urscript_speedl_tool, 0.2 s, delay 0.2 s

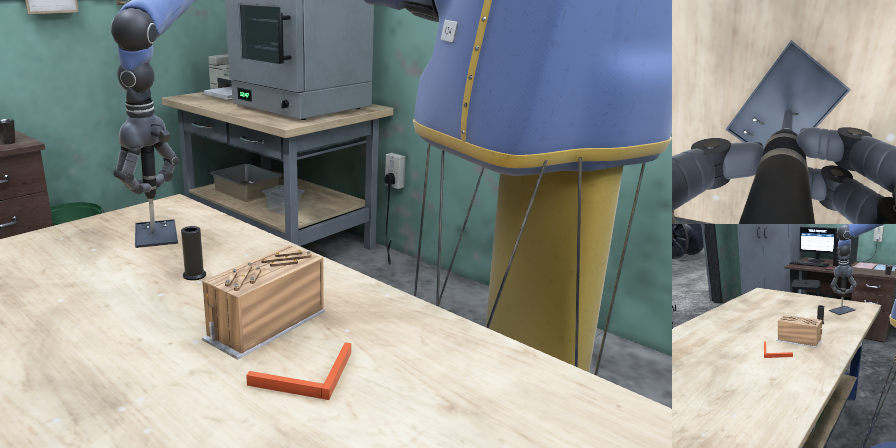R -434 474 1434, -1 100 7, -64 5 -77, 15, tips 0 -24 159, 15 18 158, -15 11 159. Base. Camera 593, 0 37 93, 100 0 0

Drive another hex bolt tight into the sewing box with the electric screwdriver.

speedl(in_tool([0.029, 0.003, -0.001, -0.03, -0.05, -0.69]), a=5)
rq_move(253)
set_thumb([0.000, 0.000, 0.000])
set_index([0.000, 0.000, 0.000])
set_middle([0.000, 0.000, 0.000])
set_base([0.000, 0.000, 0.00])
